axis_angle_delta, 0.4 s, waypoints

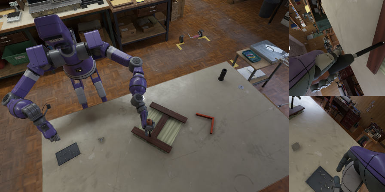R 557 -214 173, -1 -1 -100, 94 34 -1, 5, tips 17 33 107, 18 62 108, 6 44 74, -10 41 66. L 755 369 179, 66 67 -33, -69 72 9, 0, tips 65 -96 78, 22 -31 75, 5 -27 68, -11 -27 64. Base. Camera 1177 169 1119, -58 19 -79, 37 93 -5

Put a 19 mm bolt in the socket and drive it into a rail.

right position: 0.0 0.0 0.0; rotation: 0.66 0.17 -0.73 0.3; gripper: 0.5; thumb: 0.0 0.1 -0.1; index: 0.0 0.0 0.0; middle: 0.0 0.0 0.0; ring: 0.0 0.0 0.0
left position: 0.0 0.0 -0.6; rotation: 0.86 0.51 -0.10 0.2; thumb: 0.0 0.1 0.1; index: 0.0 0.1 -0.6; middle: 0.0 -0.2 -0.6; ring: 0.0 -0.2 -0.5
base: 0.0 0.0 0.0
